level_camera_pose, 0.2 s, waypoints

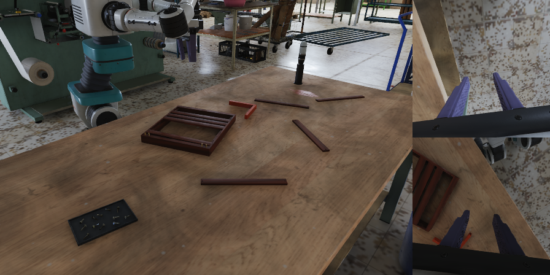R -57 340 1396, 0 100 0, -4 0 100, 51. L -108 428 1737, 11 98 14, -74 -1 67, 52. Base. Camera 559, 0 47 88, 100 0 0
R486585599500600500496500600051 L473607684511598514426499567052 B500500500

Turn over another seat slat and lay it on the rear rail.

B554500500
